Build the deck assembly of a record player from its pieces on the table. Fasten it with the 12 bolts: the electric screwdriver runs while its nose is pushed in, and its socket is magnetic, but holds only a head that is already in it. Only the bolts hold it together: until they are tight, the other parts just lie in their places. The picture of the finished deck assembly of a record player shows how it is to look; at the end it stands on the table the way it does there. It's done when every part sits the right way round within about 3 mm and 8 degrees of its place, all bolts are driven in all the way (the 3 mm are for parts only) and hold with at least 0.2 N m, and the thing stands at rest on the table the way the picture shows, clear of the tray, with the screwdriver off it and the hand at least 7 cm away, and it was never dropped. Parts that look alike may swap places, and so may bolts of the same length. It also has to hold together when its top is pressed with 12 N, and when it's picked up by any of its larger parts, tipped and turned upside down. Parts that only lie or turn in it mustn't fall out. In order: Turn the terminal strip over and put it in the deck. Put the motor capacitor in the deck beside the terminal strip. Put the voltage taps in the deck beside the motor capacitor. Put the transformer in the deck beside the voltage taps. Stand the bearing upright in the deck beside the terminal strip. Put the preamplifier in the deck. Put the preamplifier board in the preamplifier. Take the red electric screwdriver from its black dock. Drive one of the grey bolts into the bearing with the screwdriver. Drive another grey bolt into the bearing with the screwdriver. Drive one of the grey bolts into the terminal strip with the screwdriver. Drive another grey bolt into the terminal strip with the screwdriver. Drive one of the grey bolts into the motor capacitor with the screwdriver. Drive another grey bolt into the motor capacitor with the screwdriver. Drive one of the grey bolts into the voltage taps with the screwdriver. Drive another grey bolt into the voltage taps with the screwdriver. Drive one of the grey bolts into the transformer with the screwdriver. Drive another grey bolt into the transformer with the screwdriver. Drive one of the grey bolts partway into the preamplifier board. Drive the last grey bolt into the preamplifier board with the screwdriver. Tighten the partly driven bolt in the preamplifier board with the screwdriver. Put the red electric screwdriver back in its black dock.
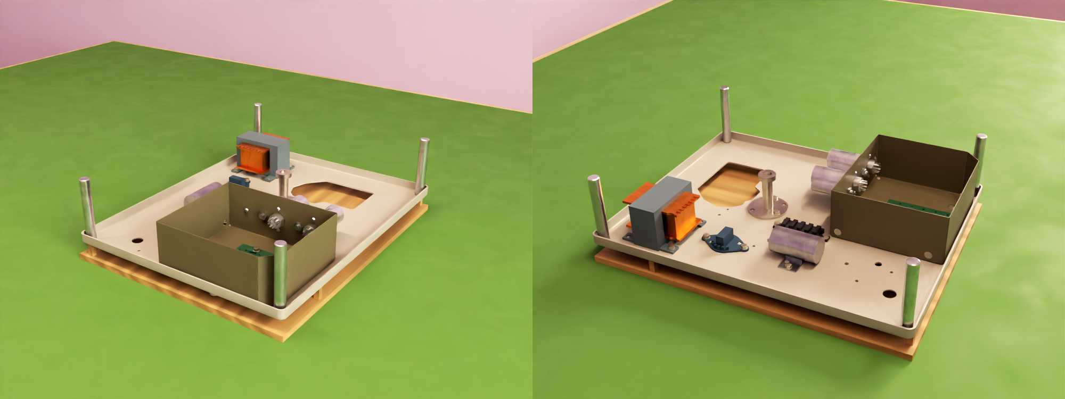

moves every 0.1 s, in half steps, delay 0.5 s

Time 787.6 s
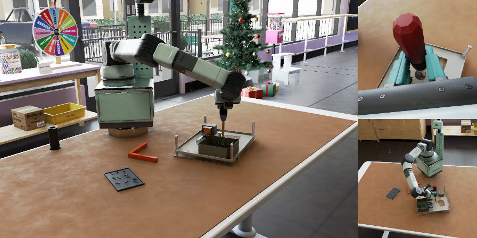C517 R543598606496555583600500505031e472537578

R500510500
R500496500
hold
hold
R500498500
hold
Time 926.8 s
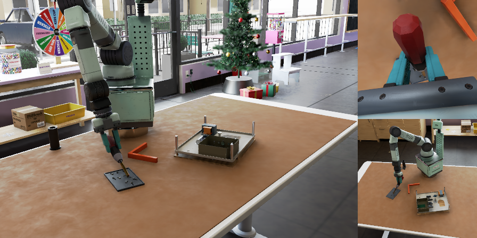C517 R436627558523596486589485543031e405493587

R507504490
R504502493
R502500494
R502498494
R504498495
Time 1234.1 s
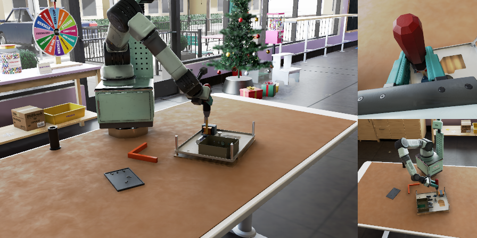C517 R527599622538555574589500454031e451505580

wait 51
R500504500
R500508500
R500510500
R500510500
hold
hold
R499506502
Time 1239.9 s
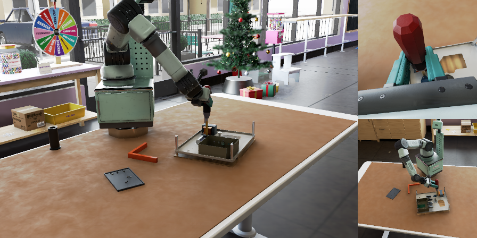C517 R527600622538555574589500454031e451506580

hold
hold
hold
R500506500
hold
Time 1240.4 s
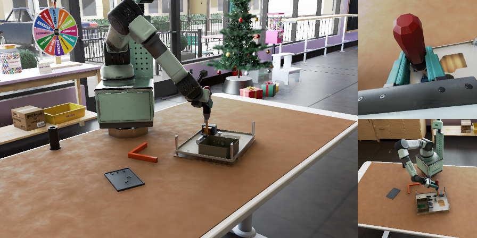C517 R527601622538555574589500454031e452507579

hold
hold
R502506501
hold
hold
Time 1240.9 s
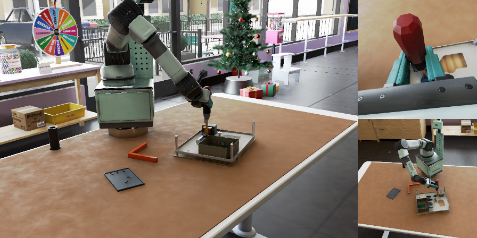C517 R527601622538555574589500454031e452507579

R499506502
hold
hold
hold
hold
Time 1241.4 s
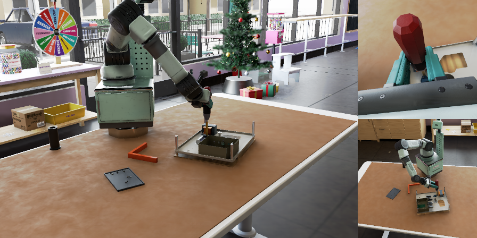C517 R528601622538555574589500454031e452507579

R500506500
hold
hold
hold
hold
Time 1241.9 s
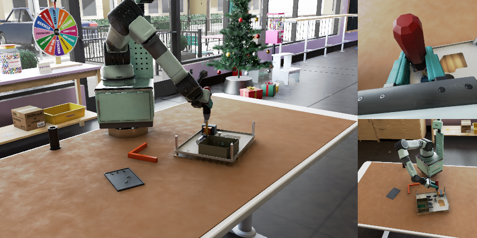C517 R527602622538555574589500454031e452507579

hold
hold
hold
hold
hold
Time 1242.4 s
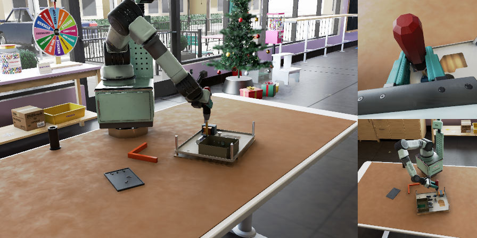C517 R527602622538555574589500454031e452507579

R499506502
hold
hold
R500506500
hold
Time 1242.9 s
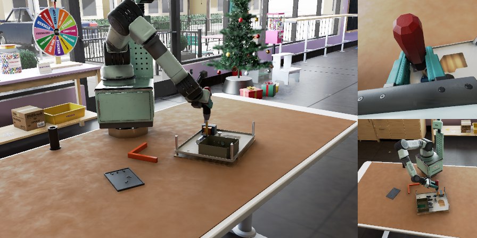C517 R527602622538555574589500454031e452508579

hold
hold
hold
hold
hold
